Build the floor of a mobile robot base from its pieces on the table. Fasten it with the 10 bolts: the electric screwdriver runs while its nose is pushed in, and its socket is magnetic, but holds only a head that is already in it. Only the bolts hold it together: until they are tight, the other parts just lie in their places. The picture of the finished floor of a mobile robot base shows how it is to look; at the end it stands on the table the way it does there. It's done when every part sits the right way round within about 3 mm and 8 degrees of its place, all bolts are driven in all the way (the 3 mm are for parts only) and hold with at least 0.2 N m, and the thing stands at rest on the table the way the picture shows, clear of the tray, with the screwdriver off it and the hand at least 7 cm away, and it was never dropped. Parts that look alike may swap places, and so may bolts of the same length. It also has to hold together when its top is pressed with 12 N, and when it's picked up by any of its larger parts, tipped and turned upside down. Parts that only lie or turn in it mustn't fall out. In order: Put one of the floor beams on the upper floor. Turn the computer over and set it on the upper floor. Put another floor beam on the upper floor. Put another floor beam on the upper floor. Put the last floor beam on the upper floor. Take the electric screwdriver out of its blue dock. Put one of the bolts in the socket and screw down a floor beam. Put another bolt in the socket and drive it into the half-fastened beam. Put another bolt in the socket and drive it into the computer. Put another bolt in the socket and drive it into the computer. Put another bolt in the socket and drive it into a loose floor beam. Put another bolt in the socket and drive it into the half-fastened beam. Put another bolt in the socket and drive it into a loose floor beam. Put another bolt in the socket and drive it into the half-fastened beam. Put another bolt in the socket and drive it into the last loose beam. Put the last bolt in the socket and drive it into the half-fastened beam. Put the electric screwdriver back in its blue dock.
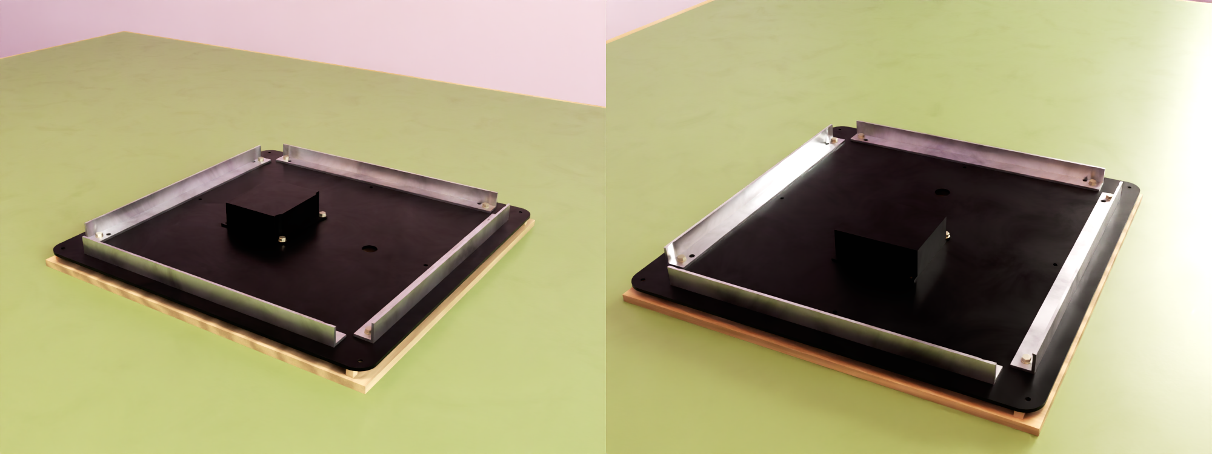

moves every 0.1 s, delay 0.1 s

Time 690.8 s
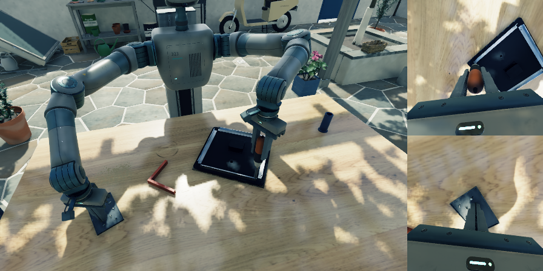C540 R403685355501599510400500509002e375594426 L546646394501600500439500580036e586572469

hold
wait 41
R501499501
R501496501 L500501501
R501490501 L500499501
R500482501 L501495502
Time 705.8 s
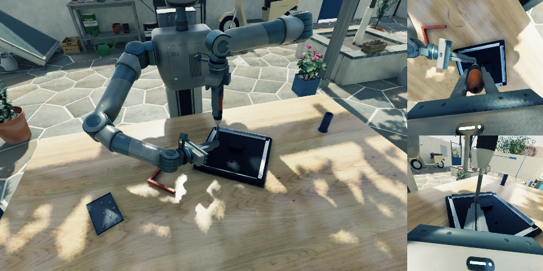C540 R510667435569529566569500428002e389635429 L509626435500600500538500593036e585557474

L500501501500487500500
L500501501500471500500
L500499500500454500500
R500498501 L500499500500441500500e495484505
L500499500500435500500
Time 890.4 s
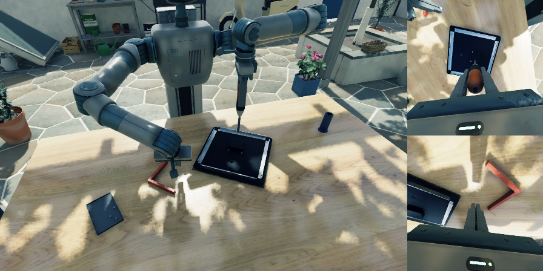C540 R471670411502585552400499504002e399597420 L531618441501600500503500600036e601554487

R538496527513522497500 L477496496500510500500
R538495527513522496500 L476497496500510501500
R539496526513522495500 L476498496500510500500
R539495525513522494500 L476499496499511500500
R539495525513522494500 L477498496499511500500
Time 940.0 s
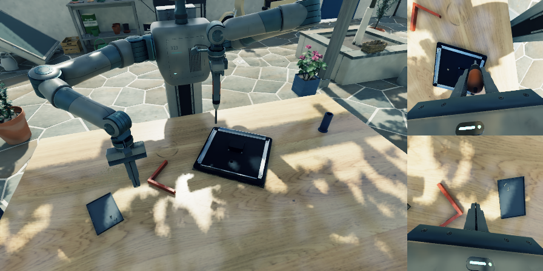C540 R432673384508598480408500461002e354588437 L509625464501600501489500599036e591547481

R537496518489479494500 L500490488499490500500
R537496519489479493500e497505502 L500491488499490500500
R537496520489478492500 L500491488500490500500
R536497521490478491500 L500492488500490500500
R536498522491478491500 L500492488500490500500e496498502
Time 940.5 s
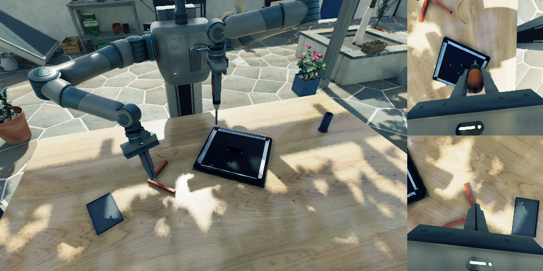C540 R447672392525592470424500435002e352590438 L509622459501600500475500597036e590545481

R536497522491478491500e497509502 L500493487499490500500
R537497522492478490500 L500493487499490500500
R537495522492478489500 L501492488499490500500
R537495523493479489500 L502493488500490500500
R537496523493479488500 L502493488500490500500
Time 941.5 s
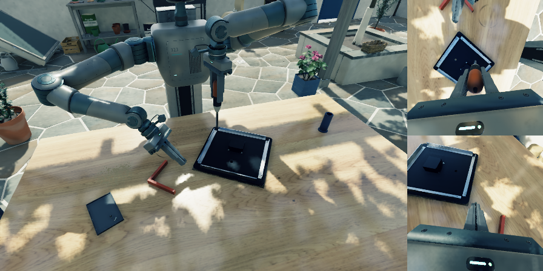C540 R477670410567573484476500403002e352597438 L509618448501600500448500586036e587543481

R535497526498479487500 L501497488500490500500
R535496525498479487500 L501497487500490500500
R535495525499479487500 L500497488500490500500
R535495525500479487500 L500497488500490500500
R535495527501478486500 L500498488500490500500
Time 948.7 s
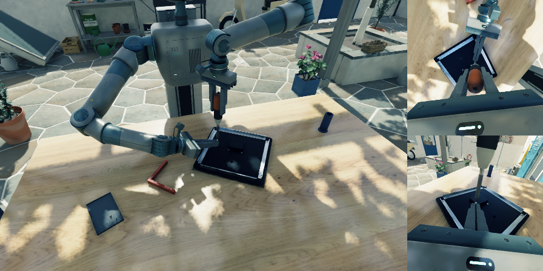C540 R510667435582536545548500412002e375631434 L510625435501600501423500564036e583546476

L500502502500503500500
L500502502500508500500
R500499501 L500501502500522500500
L500501503500540500500
L501501503500555501500e506518495
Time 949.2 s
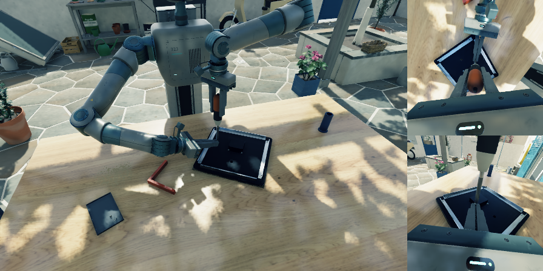C540 R510667435582537545548500412002e375631434 L509626435501600501433500575036e583548475

L501500503500563501500
L501500503500566500500
L501500503500567500500
L501500502500555500500e504517495
hold
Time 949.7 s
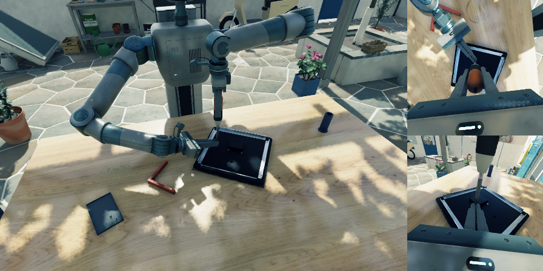C540 R510667435582537545548500412002e375631434 L510627436501600500516500599036e586556473

L501499501500503500500
L500499501500474500500
L500499501500453500500e496488502
L500499500500440499500
L500498500500435499500
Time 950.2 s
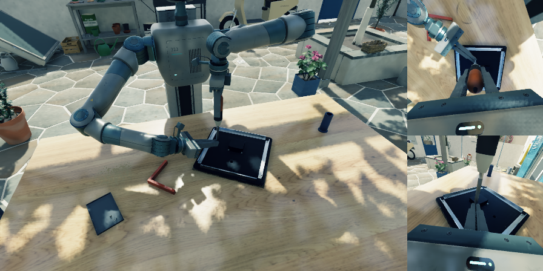C540 R510667435582537545548500412001e375631434 L510627436500600500501500600036e585553474

L500498500500433499500e493482505
L501498500500448500500
L501498501499475500500
L500498501499496500500
hold
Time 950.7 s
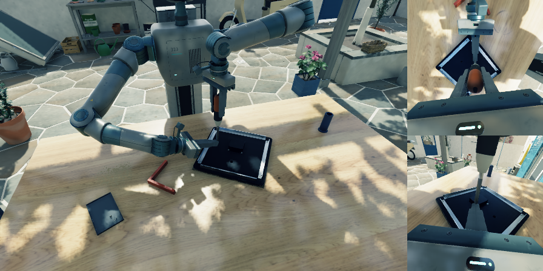C540 R510667435582537545548500412000e375631434 L510627435500600501437500578036e584548475

L500498501
hold
hold
hold
hold
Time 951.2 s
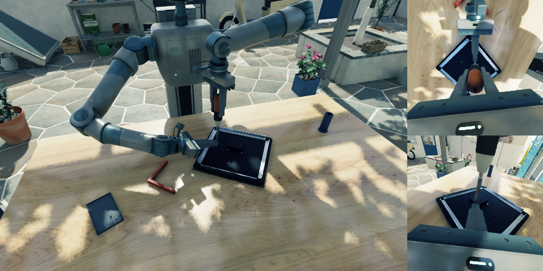C540 R510667435582536545548500412000e375631434 L510627435500600500439500579036e584548475

hold
hold
hold
hold
hold
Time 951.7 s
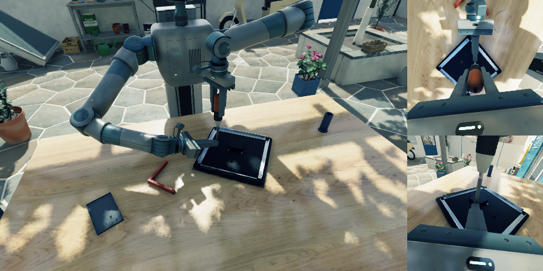C540 R510667435582536545548500412000e375631434 L510627435500600500439500580035e584548475

hold
hold
hold
hold
hold
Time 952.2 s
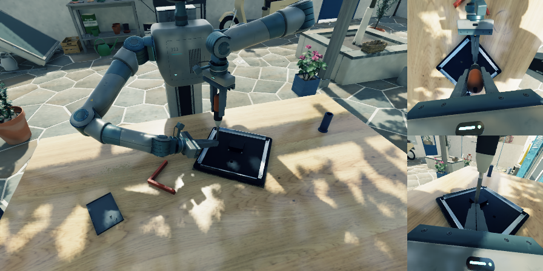C540 R510667435582536545548500412001e375631434 L510627435500600500439500580036e584549475

hold
hold
hold
hold
hold
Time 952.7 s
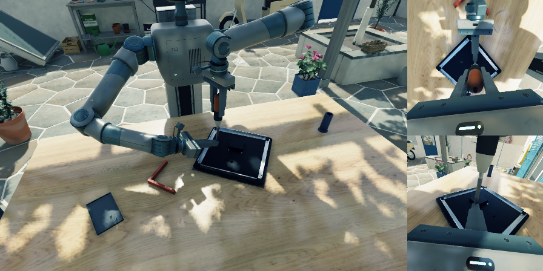C540 R510667435582536545548500412000e375631434 L510627435500600501439499580036e584549475

hold
hold
hold
hold
hold
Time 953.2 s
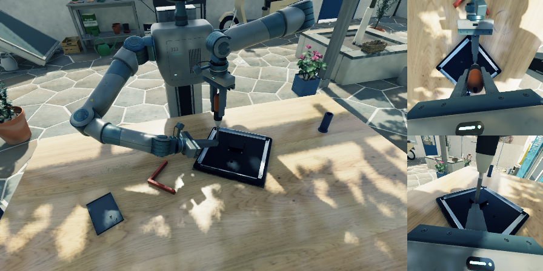C540 R510667435582536545548500412000e375631434 L510627435500600501439500580036e584549475

hold
hold
hold
hold
hold
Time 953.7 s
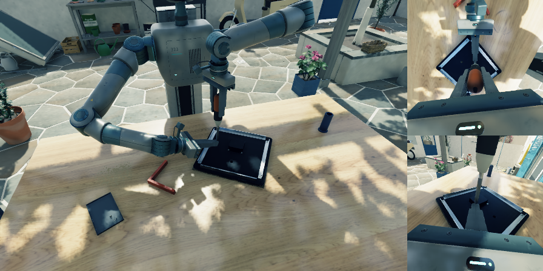C540 R510667435582537545548500412000e375631434 L510627435500600500439500580036e584548475

hold
hold
hold
hold
hold
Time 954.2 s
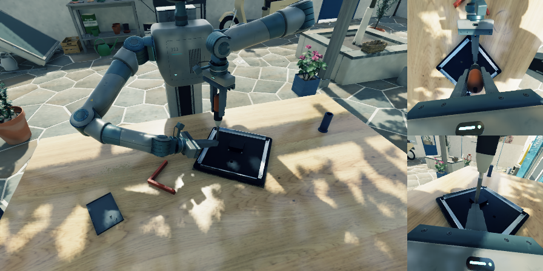C540 R510667435582536545548500412000e375631434 L510627435500600500439500580036e584548475

hold
hold
hold
hold
hold
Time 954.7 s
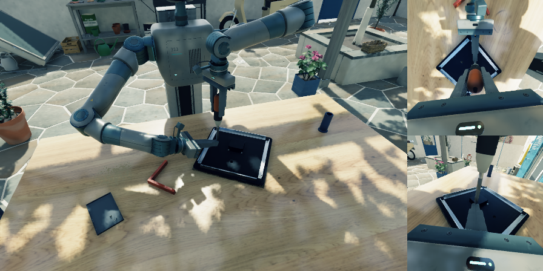C540 R510667435582536545548500412000e375631434 L510627435500600500439500580036e584548475

hold
hold
hold
hold
hold
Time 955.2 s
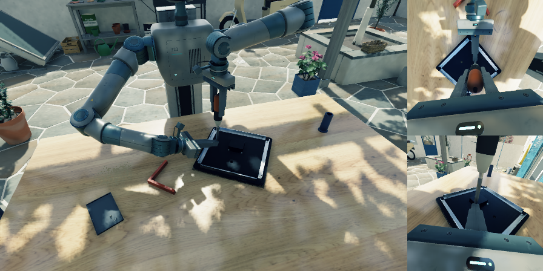C540 R510667435582537545548500412000e375631434 L510627435500600501439500580036e584549475

hold
hold
hold
hold
hold
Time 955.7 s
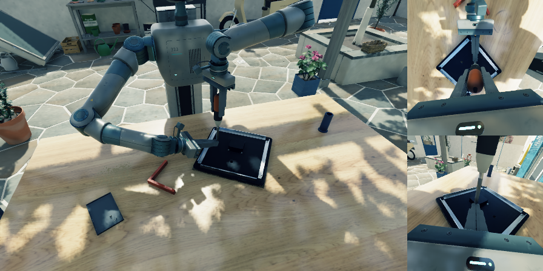C540 R510667435582536545548500412000e375631434 L510627435500600500439500580036e584548475

hold
hold
hold
hold
hold
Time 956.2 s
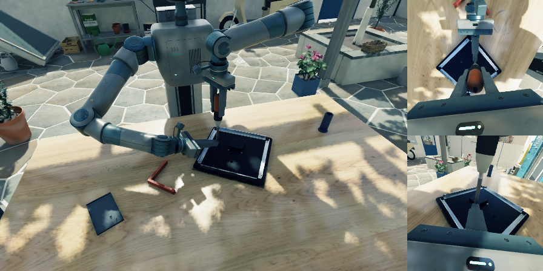C540 R510667435582536545548500412000e375631434 L510627435500600500439500580036e584549475

hold
hold
hold
hold
hold
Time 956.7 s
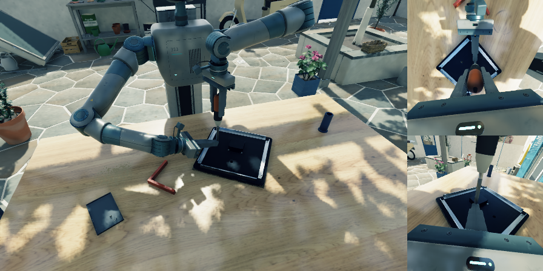C540 R510667435582536545548500412000e375631434 L510627435500600500439500580036e584549475

hold
hold
hold
hold
hold
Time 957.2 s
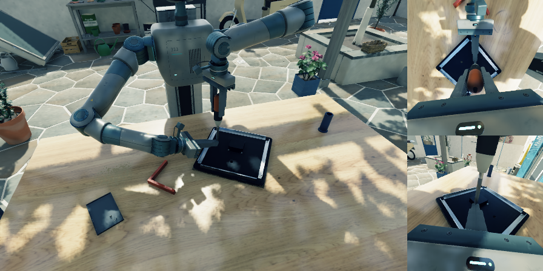C540 R510667435582536545548500412000e375631434 L510627435500600501439500580035e584549475

hold
hold
hold
hold
hold
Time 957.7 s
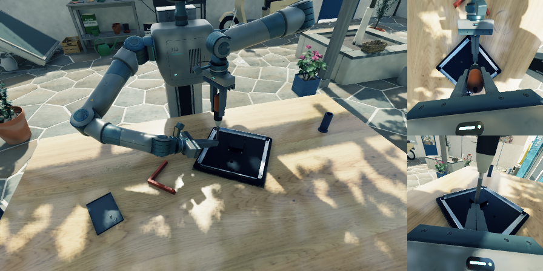C540 R510667435582537545548500412000e375631434 L510627435500600500439500580035e584548475

hold
hold
hold
hold
hold
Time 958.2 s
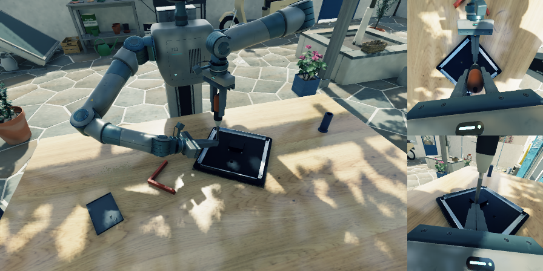C540 R510667435582537545548500412000e375631434 L510627435500600500439500580035e584548475

hold
hold
hold
hold
hold
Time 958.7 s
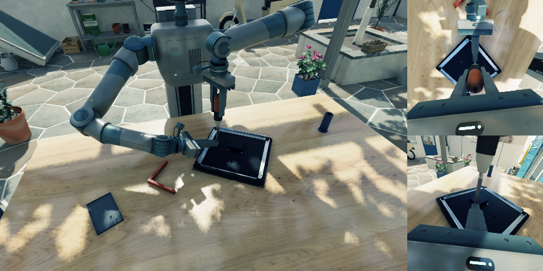C540 R510667435582537544548500412000e375631434 L510627435500600501439500580035e584549475

hold
hold
hold
hold
hold
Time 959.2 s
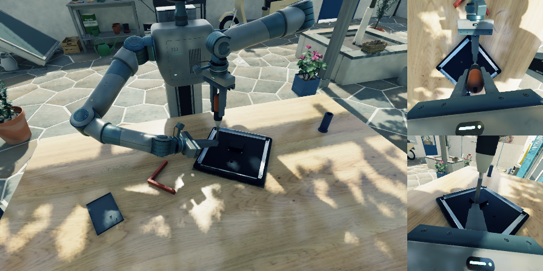C540 R510667435582537545548500412000e375631434 L510627435500600501439500579035e584548475

hold
hold
hold
hold
hold
